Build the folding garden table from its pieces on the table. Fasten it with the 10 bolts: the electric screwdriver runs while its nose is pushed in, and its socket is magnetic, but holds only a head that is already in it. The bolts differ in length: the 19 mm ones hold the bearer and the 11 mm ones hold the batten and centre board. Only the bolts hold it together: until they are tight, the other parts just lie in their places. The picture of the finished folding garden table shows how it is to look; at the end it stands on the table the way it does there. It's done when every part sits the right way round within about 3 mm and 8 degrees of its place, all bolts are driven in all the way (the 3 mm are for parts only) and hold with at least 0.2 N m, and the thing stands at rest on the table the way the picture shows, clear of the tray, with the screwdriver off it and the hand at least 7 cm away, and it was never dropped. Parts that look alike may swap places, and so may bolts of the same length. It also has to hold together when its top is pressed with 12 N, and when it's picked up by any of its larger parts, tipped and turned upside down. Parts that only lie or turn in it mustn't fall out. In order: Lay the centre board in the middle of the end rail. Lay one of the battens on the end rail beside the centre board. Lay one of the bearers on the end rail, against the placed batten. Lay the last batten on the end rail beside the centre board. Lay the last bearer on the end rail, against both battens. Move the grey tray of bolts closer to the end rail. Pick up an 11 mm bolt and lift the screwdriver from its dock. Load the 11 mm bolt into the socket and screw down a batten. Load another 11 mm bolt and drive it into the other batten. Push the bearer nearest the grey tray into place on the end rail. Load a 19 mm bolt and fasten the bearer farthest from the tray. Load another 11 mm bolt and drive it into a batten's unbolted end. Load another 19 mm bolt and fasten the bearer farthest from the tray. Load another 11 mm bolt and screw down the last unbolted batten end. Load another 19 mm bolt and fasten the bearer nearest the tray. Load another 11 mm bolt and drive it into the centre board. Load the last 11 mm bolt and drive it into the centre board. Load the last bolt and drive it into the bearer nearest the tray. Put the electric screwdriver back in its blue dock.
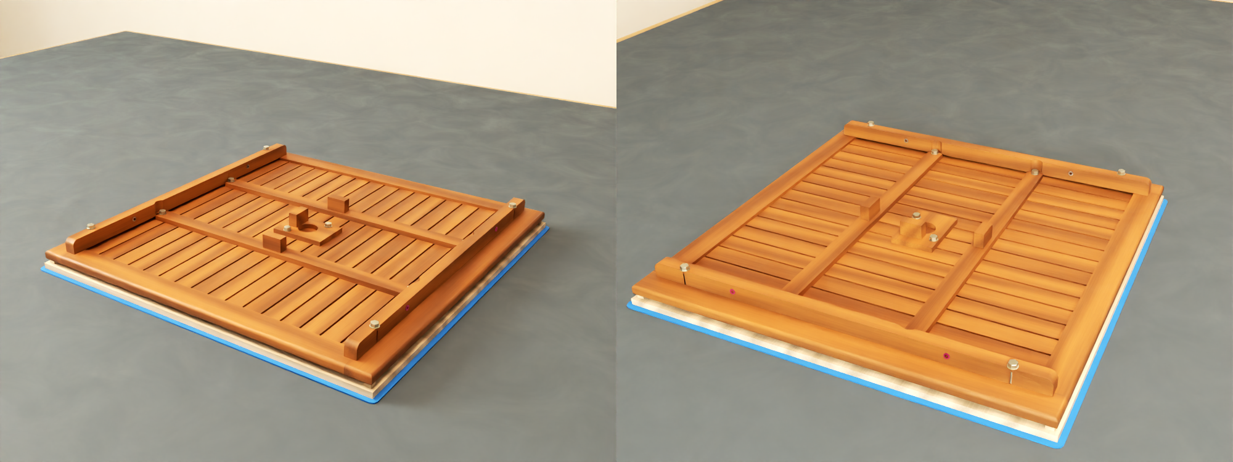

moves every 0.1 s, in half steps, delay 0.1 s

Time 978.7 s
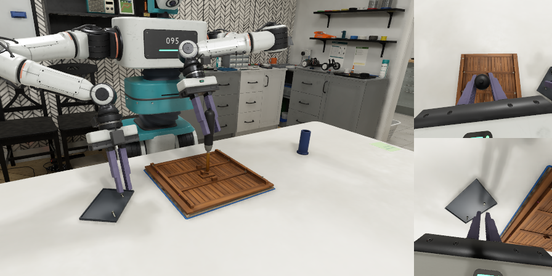C521 R444606421523594474578499563013e360518438 L506576462532588465424502435034e557503502

L500508500
hold
hold
L501510502
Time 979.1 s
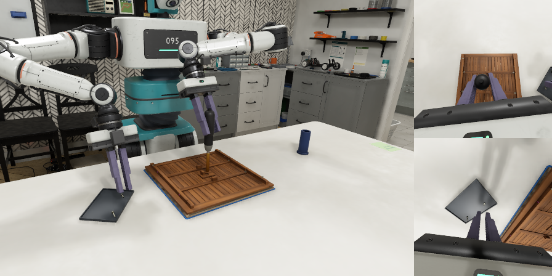C521 R444606421523594474578499563013e360518438 L506576462532588465424502435034e557503502

hold
hold
hold
hold
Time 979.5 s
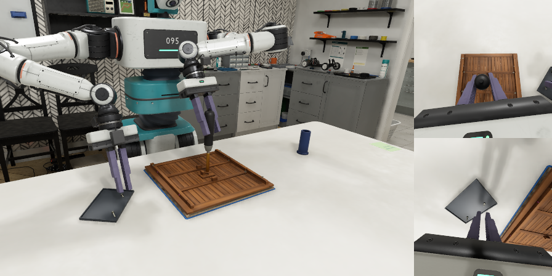C521 R444606421523594474578499563013e360518438 L506577462532588465424502435034e557503502

hold
hold
hold
hold
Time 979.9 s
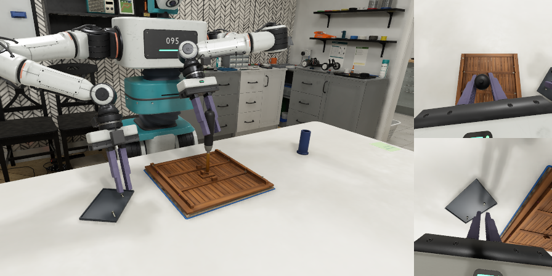C521 R444606421523594474578499563013e360518438 L506577462533588465425502434034e557503502

hold
hold
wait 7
R502500499501500502503
L502506499
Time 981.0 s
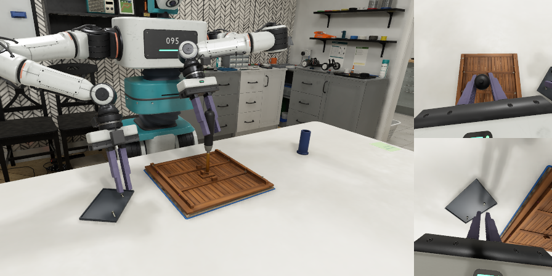C521 R444606421522594474578499563013e360518438 L506577462532588465424502435034e557503502

R500498500 L502500499
R500486500 L501490502
R502472499499500498495 L501480502
R503466501e495482503 L500468500
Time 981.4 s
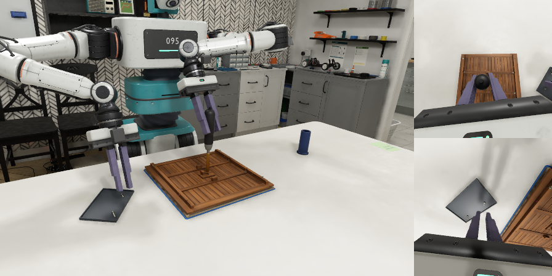C521 R444603421522594474578499563016e360518438 L506575462532588465424502435034e557502502

R499468503 L498462501
R498484501501500502505 L500470500
L500480500
R502500499 L500488500
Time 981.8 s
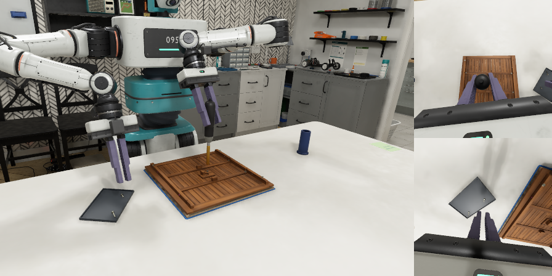C521 R444598421522594474578499563011e359515439 L506569462532588465424502435034e557498503

hold
hold
hold
R500500500
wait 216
R500504500499500498505
R498510501
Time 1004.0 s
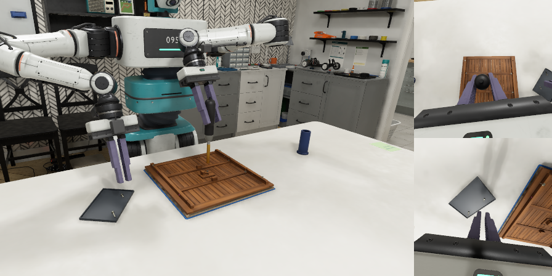C521 R444598421522594474578499563011e359515439 L506568462532588465424502435034e557498503

R498516501
R497522499500500500497
R497526499
R498524501
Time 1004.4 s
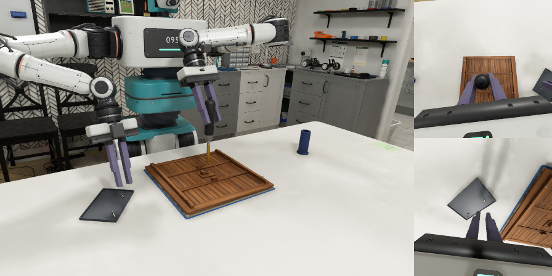C521 R444602421523594474578499563016e359516439 L506568462532588465424502435034e557498503

R499516503
R500506500
hold
hold
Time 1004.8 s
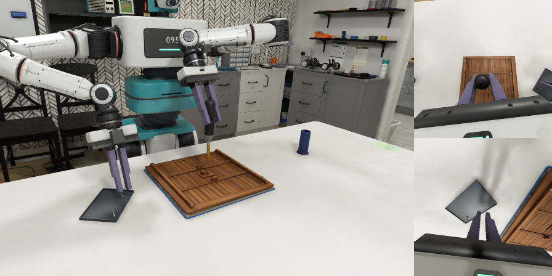C521 R444605421523594474578499563013e360518439 L506568462532588465424502435034e557498503

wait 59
R498502501498500501496
R496508502498502501500
R497514504501504502495
R496520505501506502500
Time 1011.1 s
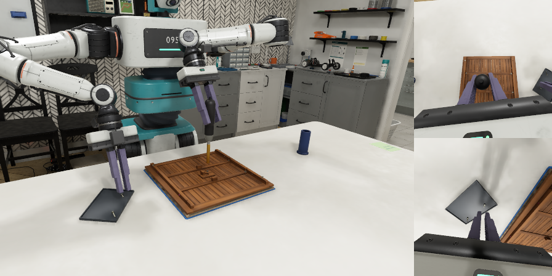C521 R443607421522594473578499562007e360518438 L506568462532588465424502435034e557498503

R494522505500506500500
R496520505
R499516503500502500500
R500510500
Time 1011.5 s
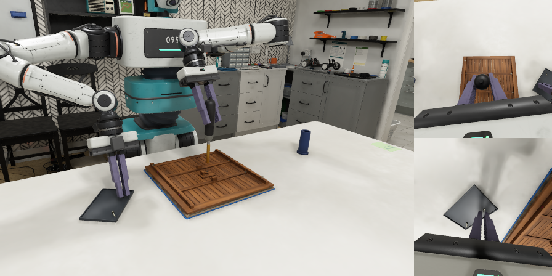C521 R442611422521594473580500560007e361520438 L506568462532588465424502435034e557498503

R500506500
hold
hold
R500502500500500500493
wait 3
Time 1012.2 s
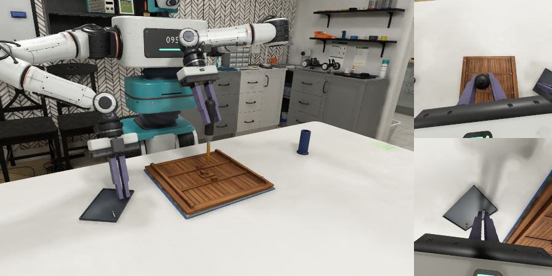C521 R443612422520594473581500559007e361520438 L506568462532588465424502435034e557498503

hold
hold
hold
hold
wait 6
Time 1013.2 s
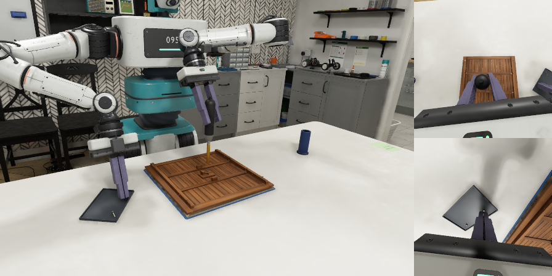C521 R443612422520594473581500559001e361520438 L506568462532588465424502435034e557498503

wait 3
R500496500
R500490500
R503480501501502497500
R506472504504506495500
R513468504512514489500
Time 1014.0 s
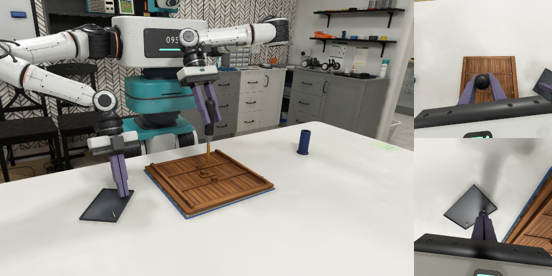C521 R443610422521594473581499559001e361520438 L506568462532588465424502435034e557498503

R519470506518524482500
R527474509527534475500
R536480513535542468500
R543482514540546468500
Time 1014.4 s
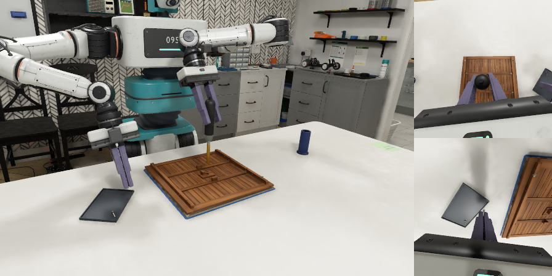C521 R447604424529594482589481542001e358518440 L506568462532588465424502435034e557498503

R543484514544548468500
R541482515548546471500
R542480517549546473500
R544480516553544475500
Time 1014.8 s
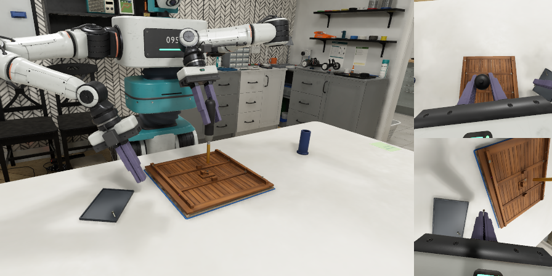C521 R455601428545589497589455503001e356518442 L506568462532588465424502435034e557498503

R541480515555542481500
R541478515559538483500e512504492
R540478518560538485500
R540480518562536489500
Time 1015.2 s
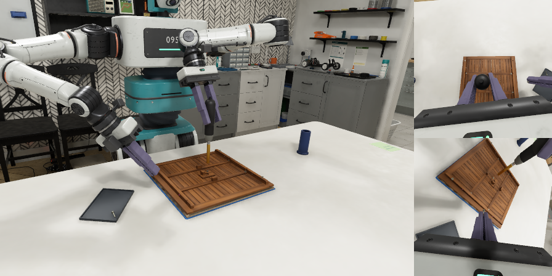C521 R466596433562576516572452449001e357519441 L506568462532588465424502435034e557497503

R538480517564532490500
R536478513559528492500
R531480511551522494500
R522486509538516496500
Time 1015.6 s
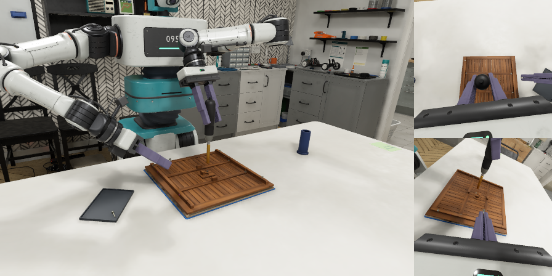C521 R475591437574560531552480417001e361523439 L506568462532588465424502435034e557497503

R514490506526510498500
R507494505513506500500
R503498501
hold
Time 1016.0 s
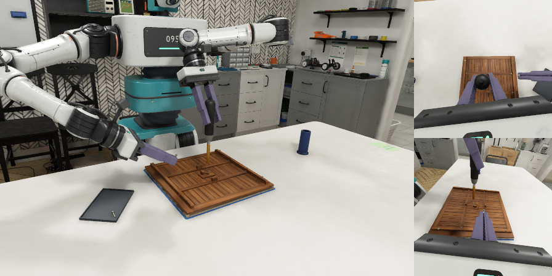C521 R478588438577552537544498410001e363526438 L506568462532588465424502435034e557497503

hold
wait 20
R502502504500502500500 L499496498
R508504507502506499500 L495488491500504500500
R516504514501512497500 L490476480500510500500
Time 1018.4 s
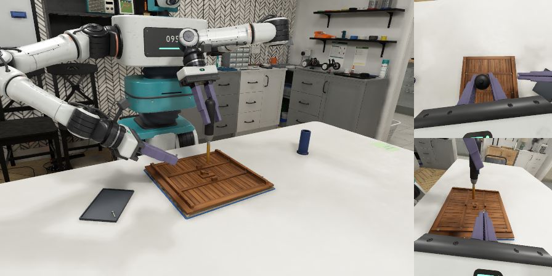C521 R479588439578551536542498409001e363526438 L506567462532588465424503436034e557497503

R526504520501516497500 L485464470500516500500
R534504523500518500500 L480454461500522500500
R541502524500516500500 L475444452500526500500
R544498520501512497500 L474440450498528501500
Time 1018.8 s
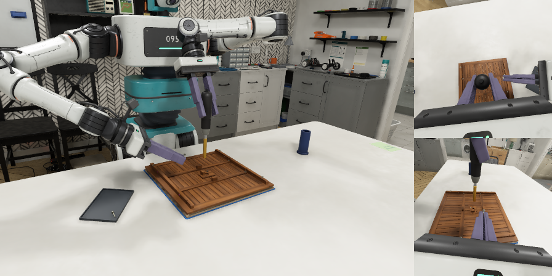C521 R486589443582550526531499405001e363526438 L503559454527588462415503447034e556494503

R539496514 L476444454498526501500
R531498511 L484454463497522499500
R522498507 L489468474497514499500
R513500504 L494482485500508500500
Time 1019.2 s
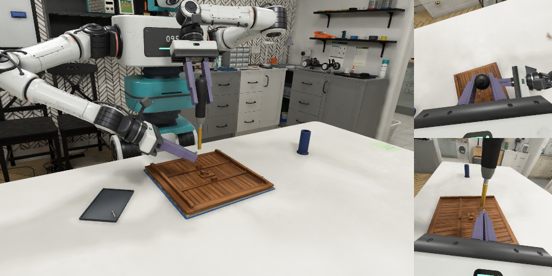C521 R494589446584549524528499404001e368527435 L499548445520588457407502463034e554489503

L497492495500504500500
hold
hold
hold
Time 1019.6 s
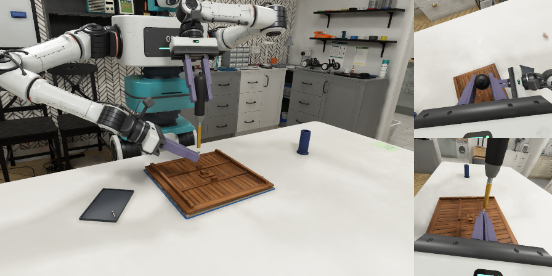C521 R495589447584549523528499404001e370527434 L499547444519588456406503465034e554489503

hold
L500498500
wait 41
R500496500500498500500
R500490500500492500500
R499484498500486500500
R499484498500490500500
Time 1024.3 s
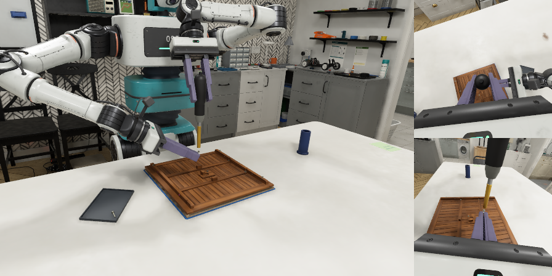C521 R495588447583549526530499405001e370527434 L499547444519588456406502465034e554489503

R500488500500496500500
R500492500500498500500
R502496499
R503498501
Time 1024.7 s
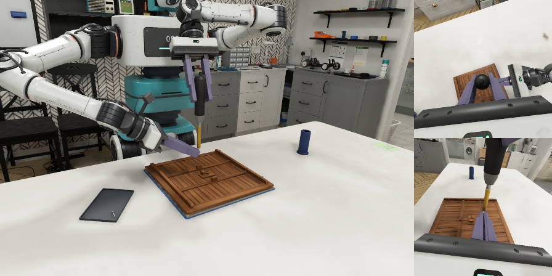C521 R495585447582549530535499406001e370527434 L499547444519588456406503465034e554489503

hold
R499498503
R498498501
R499498498
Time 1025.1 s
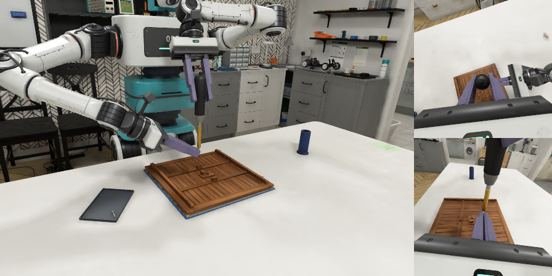C521 R495585447581550530535499406001e371526434 L499547444519588456406503465034e554488503

R501498497500502500500
R502498499500512500500
R500498500500520500500
R498498501500522500500
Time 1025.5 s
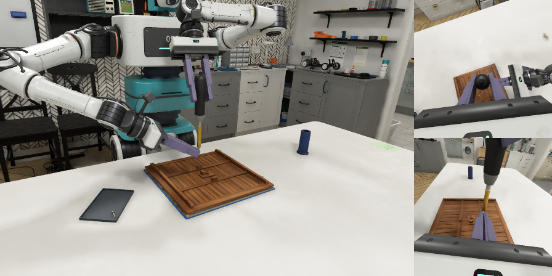C521 R495585446582550529534499406001e370525434 L499547444519588456406503465034e554488503

R498498501500520500500
hold
R500498500502502499500
Re504498498
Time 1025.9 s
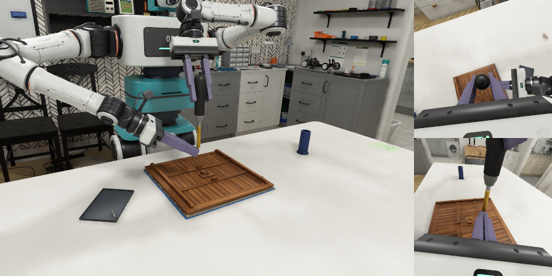C521 R495584446585550515519498402001e370519432 L499547444518588456406502465034e554489503

R500500500500500500500
hold
hold
hold
